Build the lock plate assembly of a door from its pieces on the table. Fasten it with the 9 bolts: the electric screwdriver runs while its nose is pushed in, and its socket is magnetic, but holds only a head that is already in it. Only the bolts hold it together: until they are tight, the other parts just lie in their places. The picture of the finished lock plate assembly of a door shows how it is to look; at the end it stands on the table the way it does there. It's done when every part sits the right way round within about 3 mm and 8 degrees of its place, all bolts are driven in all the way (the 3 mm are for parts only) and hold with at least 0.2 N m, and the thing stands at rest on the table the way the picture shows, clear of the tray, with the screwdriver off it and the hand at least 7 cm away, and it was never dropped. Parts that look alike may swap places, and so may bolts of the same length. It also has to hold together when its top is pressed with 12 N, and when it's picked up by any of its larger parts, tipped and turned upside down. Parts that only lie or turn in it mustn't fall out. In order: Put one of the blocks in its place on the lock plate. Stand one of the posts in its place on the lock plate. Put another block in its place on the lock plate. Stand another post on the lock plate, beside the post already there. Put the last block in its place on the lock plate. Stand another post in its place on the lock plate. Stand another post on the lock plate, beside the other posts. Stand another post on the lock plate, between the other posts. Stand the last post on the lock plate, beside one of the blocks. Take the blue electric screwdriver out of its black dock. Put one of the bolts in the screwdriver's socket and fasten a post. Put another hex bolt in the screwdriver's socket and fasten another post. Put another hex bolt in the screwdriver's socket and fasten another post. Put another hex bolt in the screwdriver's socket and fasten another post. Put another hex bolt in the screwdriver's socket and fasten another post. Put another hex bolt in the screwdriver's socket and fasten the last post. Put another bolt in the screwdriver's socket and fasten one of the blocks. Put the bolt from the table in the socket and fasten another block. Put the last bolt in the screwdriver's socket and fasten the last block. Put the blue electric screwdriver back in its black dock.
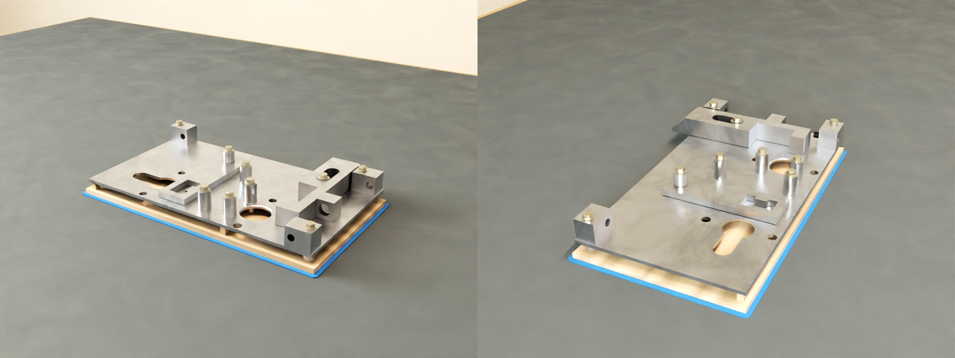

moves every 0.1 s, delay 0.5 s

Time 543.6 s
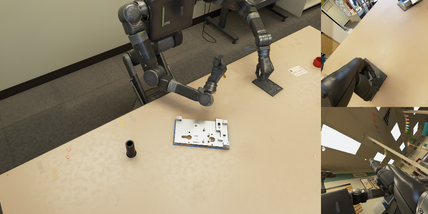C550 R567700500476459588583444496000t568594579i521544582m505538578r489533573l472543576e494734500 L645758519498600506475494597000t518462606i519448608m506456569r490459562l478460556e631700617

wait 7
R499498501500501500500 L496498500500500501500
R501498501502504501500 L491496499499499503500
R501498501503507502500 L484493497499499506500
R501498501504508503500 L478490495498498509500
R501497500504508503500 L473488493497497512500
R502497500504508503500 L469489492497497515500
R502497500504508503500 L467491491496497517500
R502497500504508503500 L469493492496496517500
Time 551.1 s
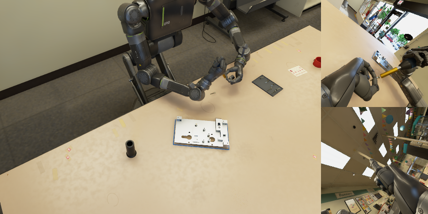C550 R572698499507444583583457464000t568594579i521544582m505538578r489533573l472543576e485742511 L591743502410519460458489590000t517462606i519448609m506456569r490459562l478460556e611725620

L497499499
L497499499
L496499499
hold
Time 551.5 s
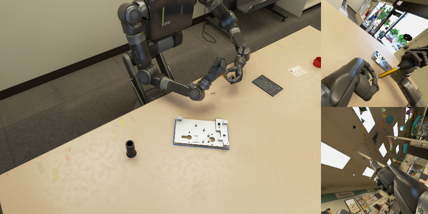C550 R572698499507444583583457464000t568594579i521544582m505538578r489533573l472543576e485742511 L591743502410518460458490590000t517462606i519448608m506456569r490459562l478460556e611726620

L497499499
Rm500501493 L497499499501500499500
L497499500502501496500
L498498500503501493500
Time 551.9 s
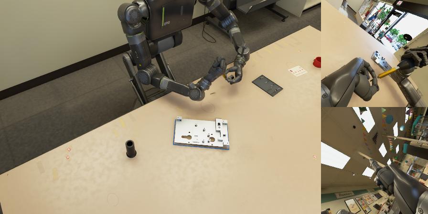C550 R572698499507444583583457464000t568594579i521544582m505538578r489533573l472543576e485742511 L590743502410518460458490590000t517462606i519448608m506456569r490459562l478460556e611726619

L499497500504501492500
Rm500501493l500499498 L500496500504501493500
L500496500504501493500
L500496500503501494500
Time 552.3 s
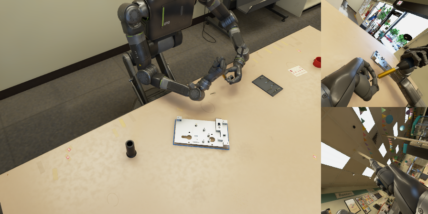C550 R572698499507444583583457464000t567594579i521544582m505538578r489533573l472543576e485742511 L589743501410519460458490590000t517462606i519448608m506456569r490459562l478460556e612725619

Rl500499497 L500497500502501496500
L499498499502502498500
L499498499504506501500
L499499499505510503500
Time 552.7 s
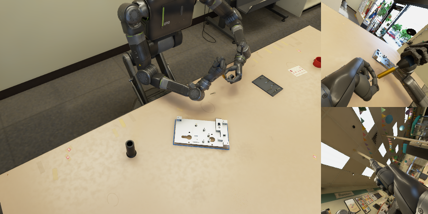C550 R572698499507444583583457464000t567594579i521544582m505538577r489533573l472542576e485742511 L589742502412531463458489590000t517462606i519448608m506456569r490459562l478460556e618719619

L500499498506511504500
L500499498506511505500
L499499499506511505500
L499499499506511504500
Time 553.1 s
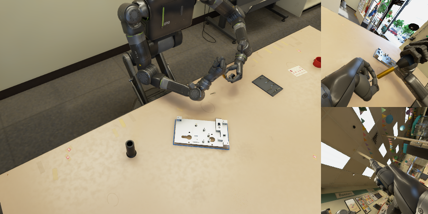C550 R572698499507444583583457464000t567594579i521544582m505537577r489533573l472542575e485742511 L590742502413536465459488591000t517462606i519448608m506456569r490459562l478460556e620717618

L499499499506511504500
L499498499504509503500
hold
L499499500501501500500
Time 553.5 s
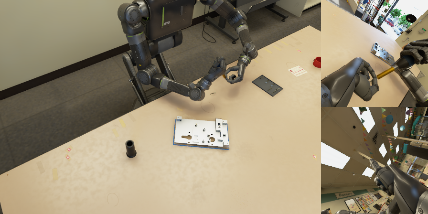C550 R572698499507444583583457464000t567594579i521544582m505537577r489533573l472542575e485742511 L590742502407532484476478594000t517462607i519448608m506456569r490459562l478460556e621718609

L499499501
hold
hold
hold
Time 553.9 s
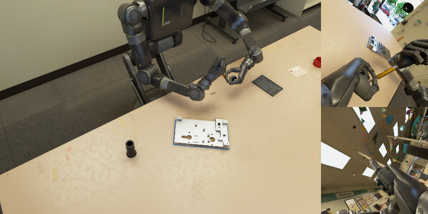C550 R572698499507444583583457464000t567594579i521544582m505537577r489533573l472542575e485742511 L590741502404528499491470595000t517462607i519448608m506456569r490459562l478460556e622718603

hold
hold
hold
hold
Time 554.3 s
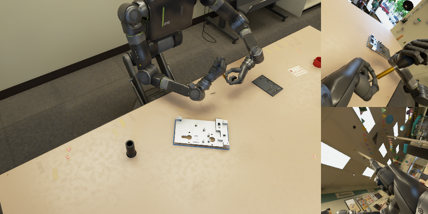C550 R572698499507444583583457464000t567594579i521544582m505537577r489533573l472542575e485742511 L590742502404528500491470595000t517462607i519448608m506456569r490459562l478460556e622718603

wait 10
Li501503498
hold
hold
hold
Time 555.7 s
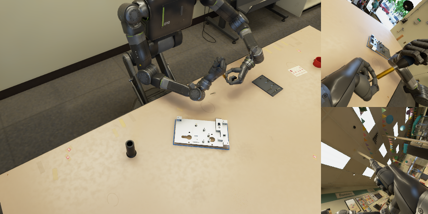C550 R572698499507444583582456464000t567594579i521544582m505537577r489533573l472542575e485742511 L590742502404528499491470595000t517462607i519448608m506456569r490459562l478460556e622718603

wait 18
L498499500t500499499i500502499
Lt500499500i500501500
Lt500501500i500499500
Rm501501493 Lt500502500i500498500
L499499500t500503500i500497500
Lt500506500i499492500m500500502r500500501l500500501
Lt500505501i499492500r500500502l500500502
Lt500502500m500500502r500501503
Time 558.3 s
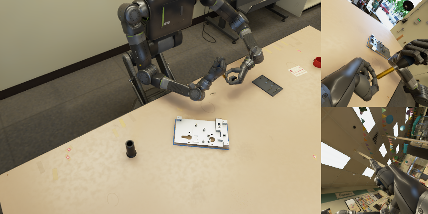C550 R572698499507444583583457464000t567594579i521544582m505537577r489533572l472542575e485742511 L590742502404528499491470595000t517462607i519448609m506456569r490459562l478460556e622718603

Lm500500502r500500502l500500502
Lm500500502r500500502l501501502
L500498500m500500502
L503498501
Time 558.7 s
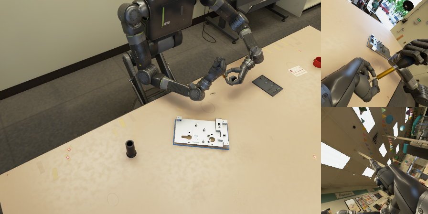C550 R572698499507444583583457464000t567594579i521544582m505537577r489533572l472542575e485742511 L590742502404528499491470595002t517467607i519443608m506456570r490459562l478460556e622718603

L507498502i499500499m500500501
L510499503
R498498498 L510500503
R495497492499501501500 L506500502
R492497485499502502500
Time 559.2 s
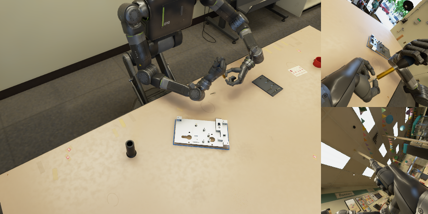C550 R572698499507444583583457464000t567594579i521544582m505537577r489533572l472542575e485742511 L590741502404528499491470595005t517468607i519439608m506456573r490459566l479461559e622718603

R489496477498502502500e490497483
R487495470497503503500 L496499497500500499500
R485494463497504505500 L491498490500498495500
R484493458496505506500 L484498483500497490500
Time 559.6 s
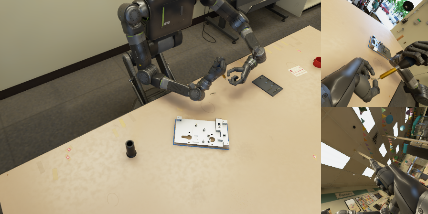C550 R572698499507444583583457464000t567594579i521544582m505537577r489533572l472542575e484742510 L594742503404528499491470595005t517468607i518438608m506456574r490459566l479461559e622718603

R484493454495506507500 L479499478501495486500e505493488
R484494452494507509500 L477499475501494484500
R486495451494508511500e488485474 L479499477502494483500
R490497453493509513500 L480499480502494483500
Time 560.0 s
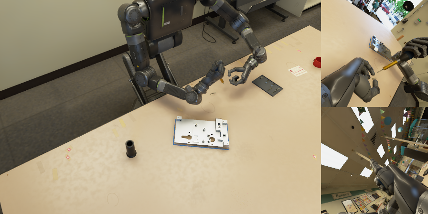C550 R568697488513447584583460462000t567594579i521544582m505537577r489533572l472542575e479740502 L594742502404529499490470595005t517468607i518438608m506456574r490459566l479461559e623718602

R494497456493509514500 L482499482503493483500
R497498459492509514500 L483499484504493483500
R499502464492509515500 L484499484504493483500
R501506470493508514500 L485499484505493483500
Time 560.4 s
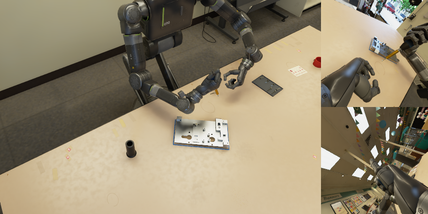C550 R562695468527455585584467457000t567594579i521544582m505537577r489533572l472542575e474734491 L586742492412548493478472593005t517468607i518438608m506456574r490459566l479461559e625715596

R504510479495506512500 L485499484506492484500
R506512487496504509500 L485500484506492484500
R504513495 L485501485507493484500
R501511500 L485501485508493484500e484495457
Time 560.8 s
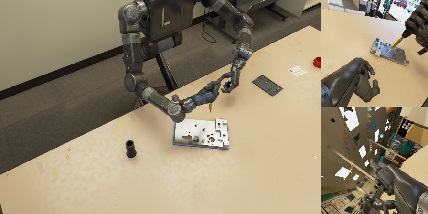C550 R561696449545471584583479449000t567594579i521544581m505537577r489533572l472542575e469726480 L579743484427568489462474589005t517468607i518438608m506456574r490459566l479461559e625714586

R500506502 L484502484508492485500
R499500502499501501500 L483502483509492486500
L482504481510493486500
L480505478510493486500
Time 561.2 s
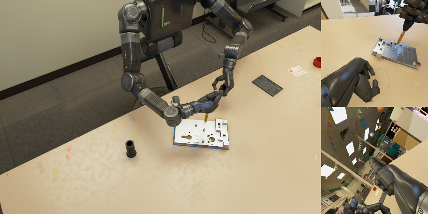C550 R563701441555484582582489443000t567594579i521544581m505537577r489533572l472542575e469722476 L573744477446584488448478582005t517468607i518438608m506456574r490459566l479461559e620714571

L478509475509493488500
R500498501 L477510475507494490500
L478511478505496493500e465488468
L482509482503498496500e475485476
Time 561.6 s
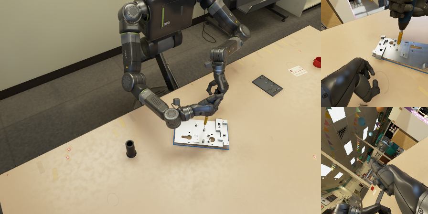C550 R563704441556485582581489443000t567594579i521544581m505537577r489533572l472542575e469722477 L567746470466594495434480573005t517468607i518438608m506456574r490459566l479461559e610712552

R501498502 L487508486501499498500e484485482
L492506491
L496502496e495494494
hold
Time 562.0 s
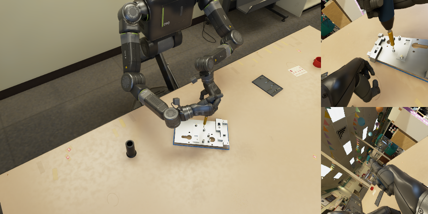C550 R563704441556485582581489443000t567594579i521544581m505537577r489533572l472542575e469722477 L558750460482598505425483564005t517468607i518438608m506456574r490459566l479461559e594708536

L500498501500500500500
hold
hold
hold
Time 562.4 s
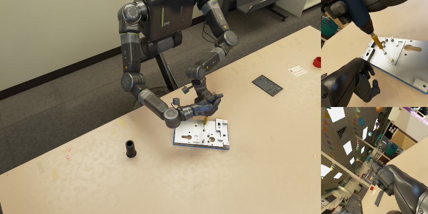C550 R563704441556485582581489443000t567594579i521544581m505537577r489533572l472542575e469723477 L553754454484599507424484563005t517468607i518438608m506456574r490459566l479461559e589703531

hold
hold
hold
hold
hold
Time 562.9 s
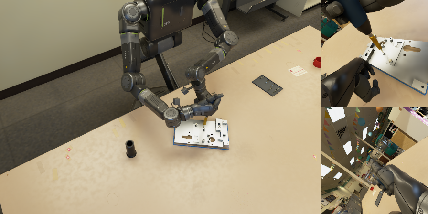C550 R563704441556485582581489443000t567594579i521544581m505537577r489533572l472542575e469722477 L553754454484599507424484563005t517468607i518438608m506456574r490459566l479461559e589703531

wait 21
R501499501
R502500501
R503500501
R503500501
R502501501
R501501501
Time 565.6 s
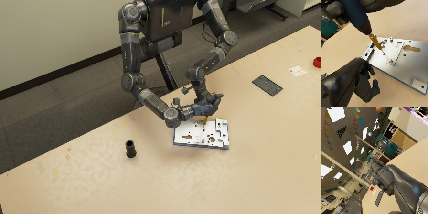C550 R563704441556485582581489443000t567594579i521544581m505537577r489533572l472542575e469722477 L553754454484599507424484563005t517468607i518438608m506456574r490459566l479461559e589703531

R500501501
hold
hold
hold
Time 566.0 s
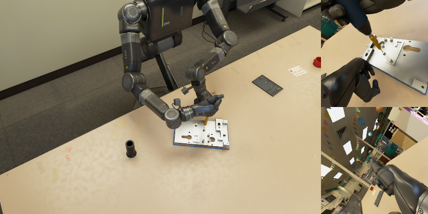C550 R564705440556485582581489443000t567594579i521544581m505537577r489533572l472542575e470722477 L553754454484599507424484563005t517468607i518438608m506456574r490459566l479461559e589703531

R500500501
hold
hold
hold
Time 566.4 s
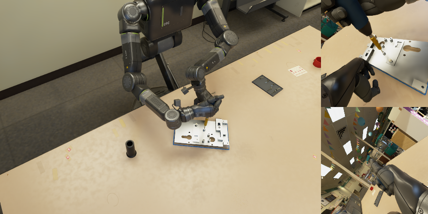C550 R564706440556485582581489443000t567594579i521544581m505537577r489533572l472542575e470722477 L553754454484599507424484563005t517468607i518438608m506456574r490459566l479461559e589703531

hold
hold
hold
hold
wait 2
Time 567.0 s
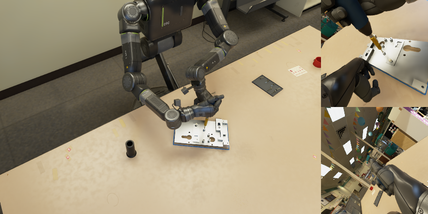C550 R564706440556486582581489443000t567594579i521544581m505537577r489533572l472542575e470722477 L553754454484599507424484563005t517468607i518438608m506456574r490459566l479461559e589703531

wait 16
R500499501
R500497501
R500496501
hold
Rr500501495
hold
hold
hold
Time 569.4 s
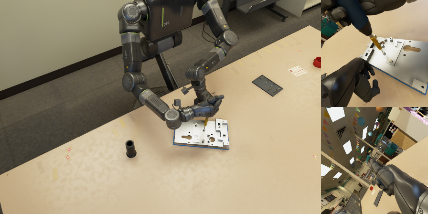C550 R564706440556486582581489443000t567594579i521544581m505537577r489533572l472542575e470722477 L553754454484599507424484563005t517468607i518438608m506456574r490459566l479461559e589703531

R500499501
R500500501
hold
R500500502
hold
R501501502
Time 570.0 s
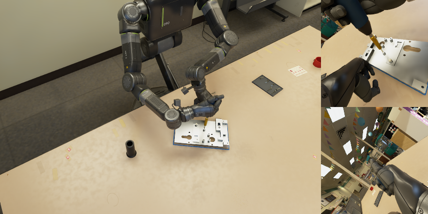C550 R564705440556485582581489443000t567594579i521544581m505537577r489533572l472542575e470722477 L553754454484599507424484563005t517468607i518438608m506456574r490459566l479461559e589703531

R501501501
hold
R500501501
hold
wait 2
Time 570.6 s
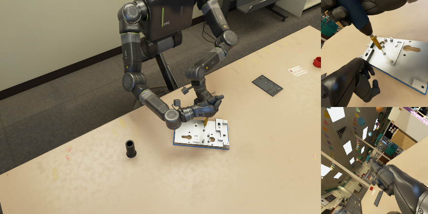C550 R564706440556485582581489443000t567594579i521544581m505537577r489533572l472542575e470722477 L553754454484599507424484563005t517468607i518438608m506456574r490459566l479461559e589703531

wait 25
R500499501
R500497501
R500496501
R501496501
R501496502
hold
R500497502
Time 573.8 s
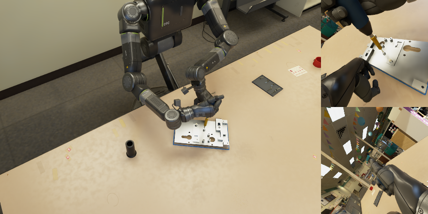C550 R564706440556486582581489443000t567594579i521544581m505537577r489533572l472542575e470722476 L553754454484599507424484563005t517468607i518438608m506456574r490459566l479461559e589703531

R500497502
hold
hold
hold
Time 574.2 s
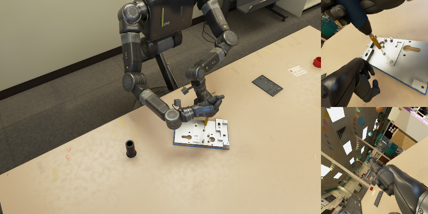C550 R564705440556485582581489443000t567594579i521544581m505537576r489533572l472542575e470722476 L553754454484599507424484563005t517468607i518438608m506456574r490459566l479461559e589703531

hold
hold
hold
hold
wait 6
